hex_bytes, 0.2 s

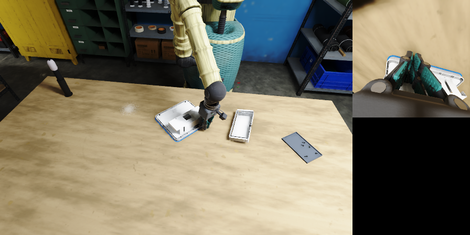R 136 719 625, -8 99 12, -81 1 -59, 6. Base. Camera 750, 0 73 68, 100 1 0

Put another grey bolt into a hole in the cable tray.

7FD81980A800800800FFF800800800
